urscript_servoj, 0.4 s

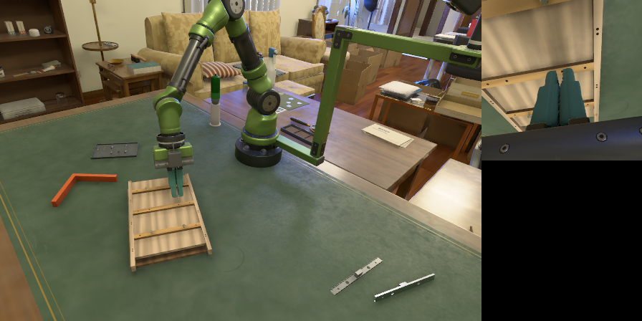R joints 18 23 23 118 2 39 -81, 389 71 830, 12 27 -96, -91 42 0, 6. Camera 721 629 1331, -60 -60 -53, -73 69 5
servoj([0.3083, 0.3971, 0.3991, 2.0572, 0.0283, 0.6788, -1.4185])
rq_move(239)

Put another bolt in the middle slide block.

servoj([0.3023, 0.4310, 0.3951, 2.0671, 0.0370, 0.6287, -1.4086])
rq_move(255)
